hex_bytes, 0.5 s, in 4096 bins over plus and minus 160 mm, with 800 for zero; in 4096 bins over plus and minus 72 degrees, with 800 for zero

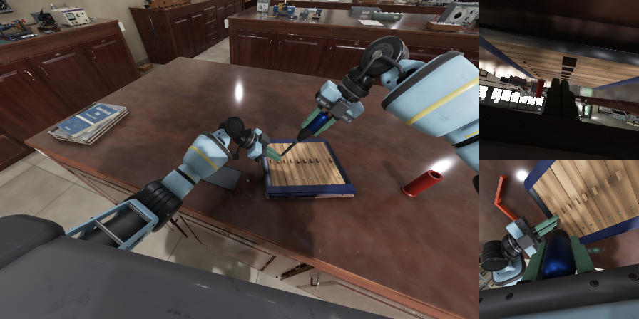R 219 310 391, -42 91 5, 84 40 -35, 35. L 141 454 399, 81 57 -9, 11 0 99, 2. Base. Head 12 50. Camera 522, 0 76 65, 100 0 0

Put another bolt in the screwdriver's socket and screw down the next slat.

7FB7FB869800800800C627FB8017FD800800800F83800800800800800
